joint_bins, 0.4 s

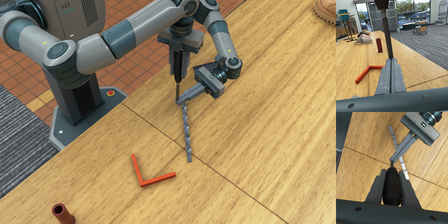R joints 103 11 -79 80 -80 106 -33, 623 2 307, 0 -1 -100, 97 26 0, 28. L joints 65 34 -75 77 -25 64 -91, 625 10 152, -25 -96 -10, -97 25 1, 1. Torso joints 613. Base. Camera 1058 -569 1020, -39 47 -79, 76 65 0

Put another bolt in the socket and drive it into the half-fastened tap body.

127 128 129 128 127 129 128 39 128 128 128 128 128 128 128 22 128 128 128 128
